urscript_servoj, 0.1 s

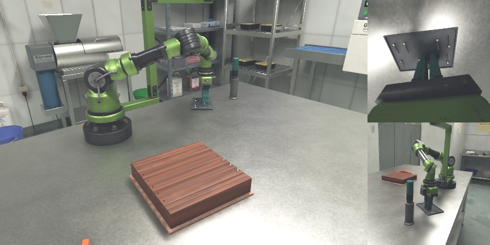R joints -52 69 69 86 -91 86 52, -14 490 16, 0 0 -100, -80 60 0, 11. Camera 847 -312 432, -72 56 -41, 62 78 -2
servoj([-0.9097, 1.1999, 1.2039, 1.5023, -1.5884, 1.4969, 0.9109])
rq_move(225)

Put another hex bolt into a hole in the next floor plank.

servoj([-0.9068, 1.2083, 1.2096, 1.5038, -1.6006, 1.5000, 0.9139])
rq_move(255)
